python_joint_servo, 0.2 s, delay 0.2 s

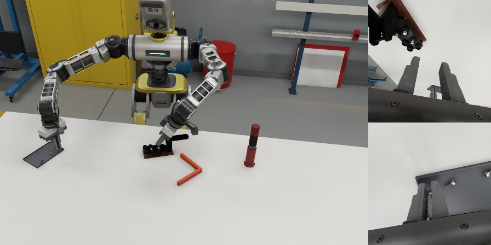R joints 59 59 -59 76 -105 90 -47, 483 -423 28, -1 2 -100, 86 -52 -1, 8. L joints 96 14 -104 46 -47 82 95, 560 50 148, -19 -46 -87, 93 -37 0, 32. Torso joints 325. Base. Camera 1684 150 1055, -81 -1 -59, -3 100 2
right.servo_j([1.032, 1.029, -1.023, 1.320, -1.832, 1.574, -0.813])
right.gripper.move(0.008)
left.servo_j([1.683, 0.247, -1.815, 0.806, -0.819, 1.425, 1.664])
left.gripper.move(0.032)
torso.move(0.325)
base.move(0.000, 0.000, 0.000)

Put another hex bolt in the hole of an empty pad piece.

right.servo_j([1.027, 1.006, -0.965, 1.363, -1.661, 1.616, -0.864])
right.gripper.move(0.000)
